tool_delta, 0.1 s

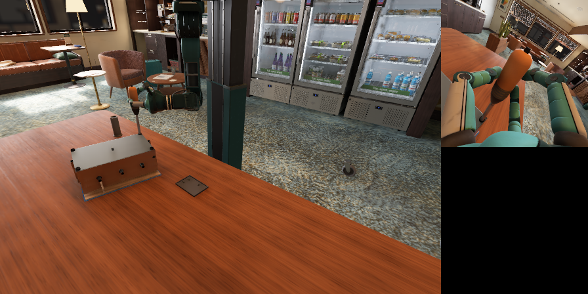R -362 331 988, -88 4 48, 48 1 88, 32, tips 0 -33 151, 17 10 149, -18 10 149. Base. Camera 616, 0 50 87, 100 -1 0

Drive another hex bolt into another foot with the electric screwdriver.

R511499500500500500485t500535482i491478490m511478490 B500500500
